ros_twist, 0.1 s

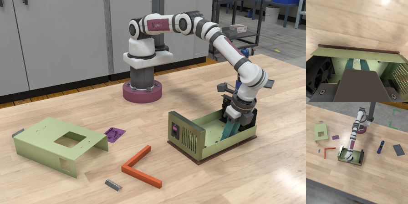R 487 48 31, -28 -2 -96, 9 -100 0, 20. Camera 1120 -579 583, -78 44 -44, 49 87 0

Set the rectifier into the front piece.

twist: {linear: {x: -0.002, y: 0.002, z: -0.009}, angular: {x: 0.00, y: 0.00, z: 0.00}}
gripper: {position: 0.035}
